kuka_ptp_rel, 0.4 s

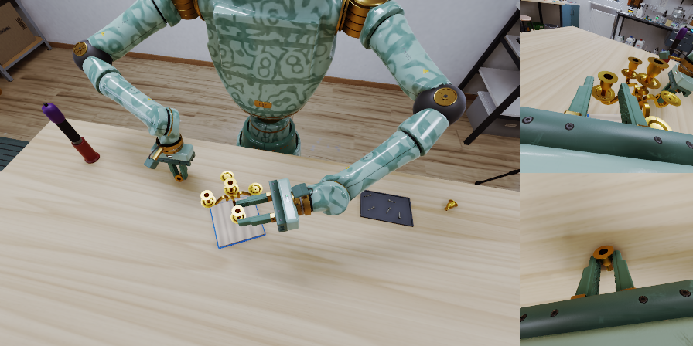R joints 70 50 -89 115 -149 91 39, 431 -214 18, 12 0 -99, 4 -100 0, 19. L joints 86 38 -109 86 27 29 -148, 585 40 160, 34 -93 -16, -94 -35 -1, 36. Torso joints 281. Base. Camera 827 130 690, -56 -12 -82, -21 98 0

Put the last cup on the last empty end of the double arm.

R: PTP_REL {A1 0.51, A2 5.92, A3 8.54, A4 4.12, A5 17.30, A6 -11.76, A7 -16.32}
R: GRIP(16.8)
L: PTP_REL {A1 0.63, A2 12.13, A3 -0.62, A4 9.63, A5 -0.03, A6 -2.67, A7 3.70}
L: GRIP(40.2)
